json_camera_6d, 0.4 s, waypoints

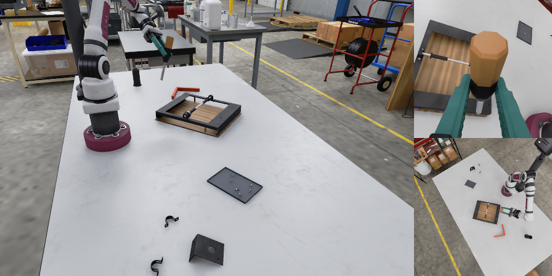R -172 -361 1188, 55 82 -14, -46 16 -87, 30. Camera 575, 1 -86 -52
{"arm": {"position": [-0.172, -0.361, 1.188], "rotation": [0.692, -0.548, -0.469, -0.464, 0.160, -0.871], "gripper": 0.030}}

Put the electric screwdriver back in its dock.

{"arm": {"position": [-0.239, -0.423, 1.261], "rotation": [0.676, -0.682, -0.278, -0.066, 0.319, -0.945], "gripper": 0.000}}
